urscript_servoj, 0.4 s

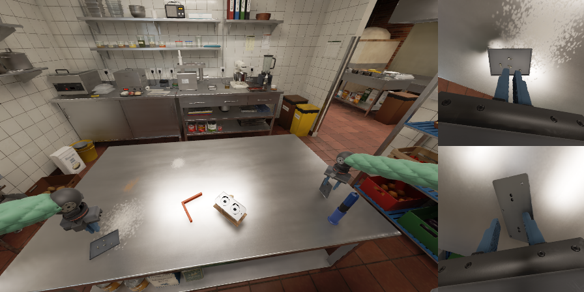R joints 72 79 -99 84 89 -63 -123, 648 -764 814, 0 0 -100, 79 62 0, 40. L joints 90 83 -119 124 73 -66 57, 522 485 868, 0 0 -100, 23 -97 0, 8. Torso joints 754. Camera 146 -12 1530, 81 -10 -58, -13 -99 0
servoj([1.2501, 1.3819, -1.7252, 1.4641, 1.5583, -1.0914, -2.1426]) # right
rq_move(161) # right
servoj([1.5773, 1.4571, -2.0733, 2.1651, 1.2744, -1.1566, 1.0027]) # left
rq_move(235) # left
set_torso([0.754])

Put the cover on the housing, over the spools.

servoj([1.2437, 1.3640, -1.7237, 1.4498, 1.5587, -1.0869, -2.1386]) # right
rq_move(234) # left
